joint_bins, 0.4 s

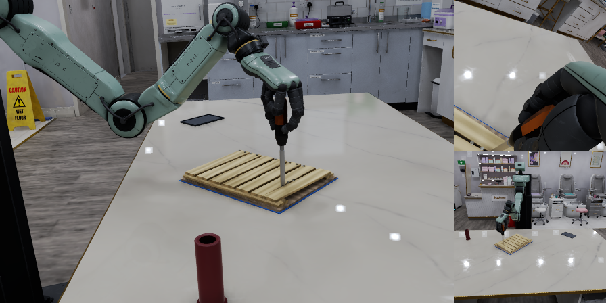R joints -5 41 95 -21 -103 25, 755 -2 173, 1 0 -100, 86 -52 1, 19, tips 20 37 148, 30 74 150, 8 77 149, -13 51 67. Torso joints 510. Base. Camera 870 -999 445, -23 92 -32, 97 22 -5

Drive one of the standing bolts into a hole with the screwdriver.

128 127 127 128 129 128 9 128 128 128 128 128 128 128 128 128 128 128 128 128 128 128 128
